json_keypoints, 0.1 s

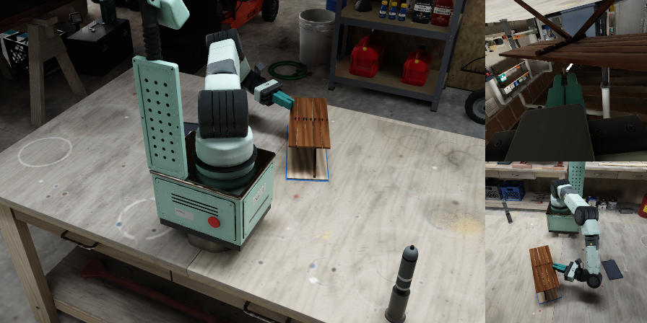R 491 -8 156, -33 -94 -8, 95 -33 0, 6. Camera -927 -554 1003, 72 37 -58, 45 -89 -1
{"arm": {"points": [530.2, 105.2, 166.2, 478.8, -3.5, 156.2, 503.4, -12.0, 156.2]}}

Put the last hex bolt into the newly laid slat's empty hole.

{"arm": {"points": [516.3, 99.4, 164.3, 467.7, -10.3, 154.2, 486.6, -16.9, 154.2]}}
